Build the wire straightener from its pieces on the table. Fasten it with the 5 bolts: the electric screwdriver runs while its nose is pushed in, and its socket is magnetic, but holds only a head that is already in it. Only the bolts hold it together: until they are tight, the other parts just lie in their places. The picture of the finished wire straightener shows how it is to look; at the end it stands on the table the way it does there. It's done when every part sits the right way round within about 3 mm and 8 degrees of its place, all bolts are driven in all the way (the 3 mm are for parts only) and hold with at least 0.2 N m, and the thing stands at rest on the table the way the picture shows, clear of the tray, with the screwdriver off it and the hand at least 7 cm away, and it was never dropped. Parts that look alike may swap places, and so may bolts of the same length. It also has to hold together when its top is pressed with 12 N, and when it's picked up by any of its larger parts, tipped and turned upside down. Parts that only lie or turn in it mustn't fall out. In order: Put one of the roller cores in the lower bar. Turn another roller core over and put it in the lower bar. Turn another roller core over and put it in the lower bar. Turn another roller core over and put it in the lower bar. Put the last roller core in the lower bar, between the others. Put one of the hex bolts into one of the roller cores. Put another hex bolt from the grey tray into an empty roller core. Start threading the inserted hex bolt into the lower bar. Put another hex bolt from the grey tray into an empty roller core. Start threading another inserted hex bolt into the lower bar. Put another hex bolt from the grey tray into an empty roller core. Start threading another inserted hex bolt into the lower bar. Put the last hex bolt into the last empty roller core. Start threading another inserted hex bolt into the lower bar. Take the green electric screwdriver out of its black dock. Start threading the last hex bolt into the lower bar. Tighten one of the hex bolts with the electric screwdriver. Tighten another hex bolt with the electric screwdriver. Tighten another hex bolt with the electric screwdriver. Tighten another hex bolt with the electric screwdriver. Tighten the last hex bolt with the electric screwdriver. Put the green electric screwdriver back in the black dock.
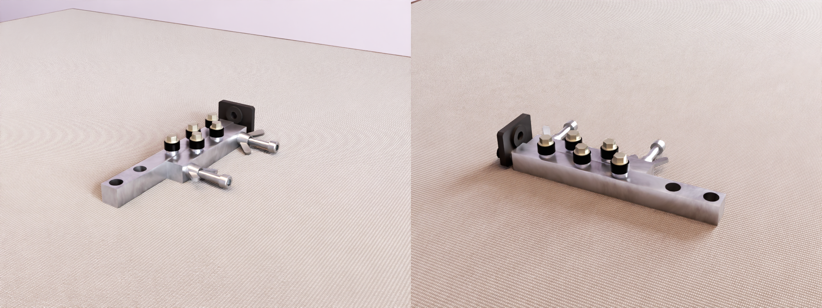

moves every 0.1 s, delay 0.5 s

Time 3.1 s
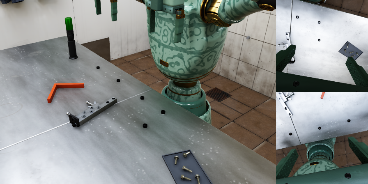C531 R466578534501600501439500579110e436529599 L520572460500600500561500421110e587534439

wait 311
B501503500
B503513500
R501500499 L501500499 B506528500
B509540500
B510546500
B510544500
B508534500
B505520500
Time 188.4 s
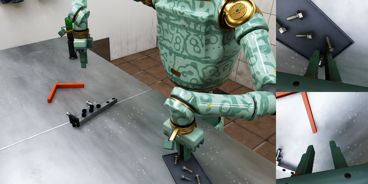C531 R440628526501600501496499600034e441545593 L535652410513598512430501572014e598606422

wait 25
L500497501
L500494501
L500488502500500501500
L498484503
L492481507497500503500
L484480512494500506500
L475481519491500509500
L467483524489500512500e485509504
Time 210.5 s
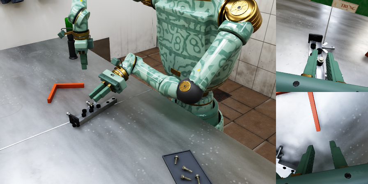C531 R442629518501600501484499599034e440545586 L458635472432541439433500574020e545619454

R513506452500478500500 L531498469515509478500
R513506454500478500500 L531498470515509477500
R512507456499480500500 L531498469514508477500
R509508462499482500500 L531498468513508476500
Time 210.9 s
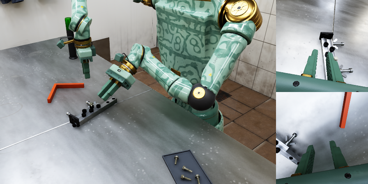C531 R447632501501600501458500591034e441547567 L468633463438563453440501580020e555618443

R507508472499486501500 L531497468512509476500
R504507482499491501500 L532498468510510478500
R502505490 L534500467508513480500
R501504496499498500500 L536503466506517483505
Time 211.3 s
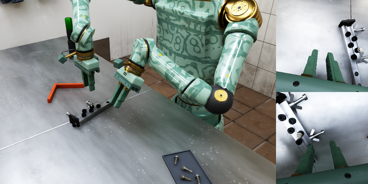C531 R453635481501600502432500573034e448552548 L481632450458588476451501587020e563611431

L537505464504520487500
L538506461502523490505e527497493
L539506459500524491500
L539507459499524491500
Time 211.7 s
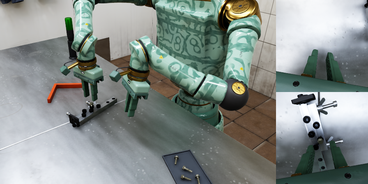C531 R455638472501600501422500562034e452556539 L495632436486599494466501594020e569601421

L539508460499525491500
L538510463499524492505
L535512467498521493500e520509504
L528514474497517494500
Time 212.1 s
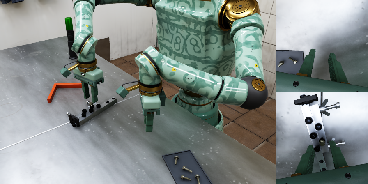C531 R455638472501600501421500562034e452556539 L511634420502600500499500600030e581598418

L519516482498512496500
L511514489498507498500
L504510496499503499500
L501505500
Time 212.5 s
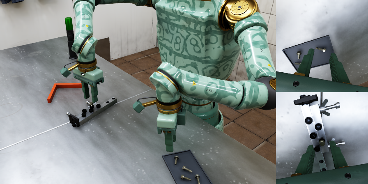C531 R455638472501600501421500562034e452556539 L527639404512599496534500594035e591599417

L500502501
hold
hold
hold
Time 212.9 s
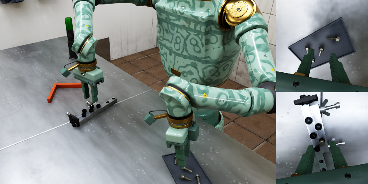C531 R455638472501600501421500562034e452556539 L533645398516598492545500589035e594604420

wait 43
R500499501500500500496 L500500501
R500501501501499500500 L501502501499500500500
R500503501501497500484 L501504501499500499486
R501506500500495500500 L500507501
R500508500500495500500 L499510501500501500500
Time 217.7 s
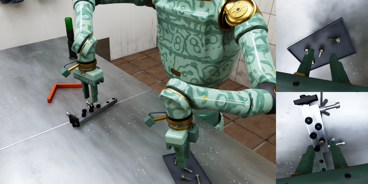C531 R455638472501600501421500562034e452556539 L533645398516598492545500589035e594604420

R500508500500497500500 L500511500
R501506500 L501510500
R501503500 L501507500
R501501501 L500504500
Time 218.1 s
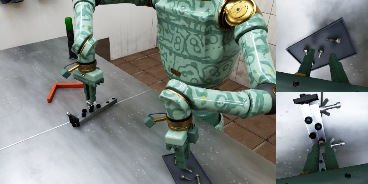C531 R455640472501600501418500558014e452557539 L533648399517598491545500589021e593605421

hold
R500500501500499500500
R500500500 L500499501
L500499501500500500488
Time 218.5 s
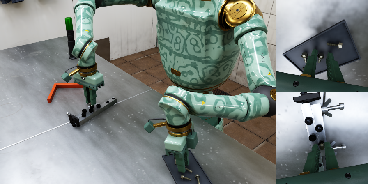C531 R455643472501600501417500556014e452559538 L533652398516598492546500589021e593608423

hold
hold
hold
L500499500500500500494
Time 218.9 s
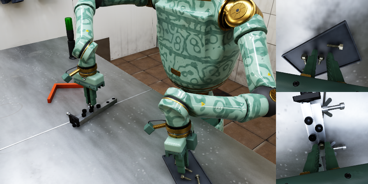C531 R455643472501600501417500555014e452559538 L533652398516598492546500589021e593609423

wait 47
R500499501500500500495
hold
R501499500499500501500
R501500500499499501500
R500501500500496500500
